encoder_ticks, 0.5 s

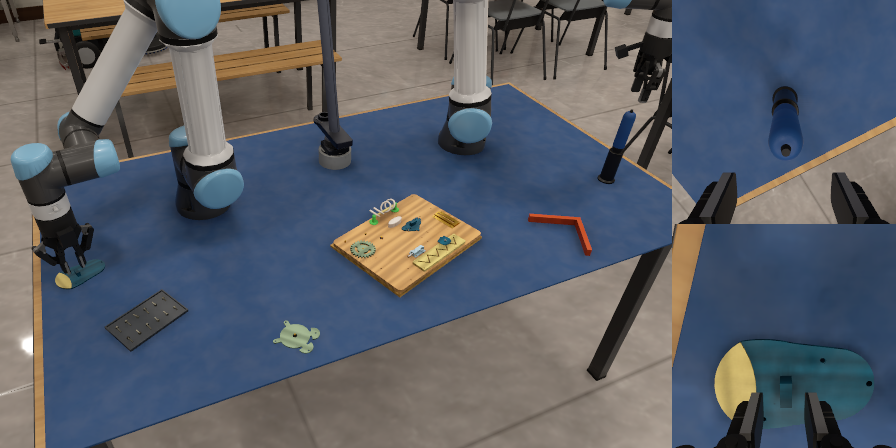R joints -84 0 140 140 90 -103, 229 -759 47, 0 0 -100, -34 94 0, 26. L joints -57 -9 107 98 90 3, 406 702 287, 0 0 -100, -87 50 0, 58. Camera 1337 -579 925, -71 31 -63, 40 92 1
1094,2053,3637,3638,3072,871,26,1402,1951,3263,3165,3072,2085,58

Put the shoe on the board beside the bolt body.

1090,2087,3652,3691,3071,867,26,1403,1951,3263,3165,3072,2085,58
